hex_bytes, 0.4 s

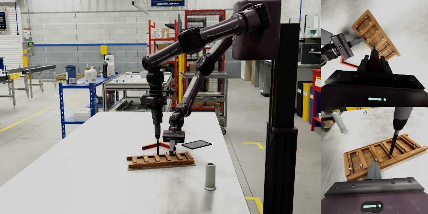R 49 535 1637, -16 51 -84, -98 -1 18, 0. L -18 373 1596, 4 100 -2, -57 0 -82, 34. Base. Camera 1336, 0 19 98, 100 1 0

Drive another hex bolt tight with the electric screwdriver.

800800800800800800FF97FD802837800800800FFF800800800
